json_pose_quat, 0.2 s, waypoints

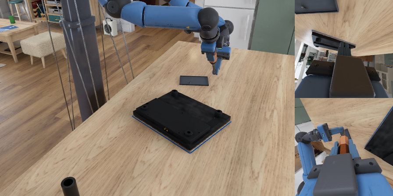R 560 99 232, -10 61 -79, 14 -78 -61, 31. L 539 217 99, 12 -65 -75, 98 18 0, 2. Base. Camera 923 -855 638, -51 69 -52, 82 58 -4
{"right": {"position": [0.560, 0.099, 0.232], "rotation": [0.323, -0.942, -0.083, 0.025], "gripper": 0.031}, "left": {"position": [0.539, 0.217, 0.099], "rotation": [0.271, 0.599, 0.718, -0.227], "gripper": 0.002}, "base": [0.000, 0.000, 0.000]}

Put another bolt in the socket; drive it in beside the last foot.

{"right": {"position": [0.559, 0.102, 0.230], "rotation": [0.325, -0.942, -0.083, 0.025], "gripper": 0.000}, "left": {"gripper": 0.000}}
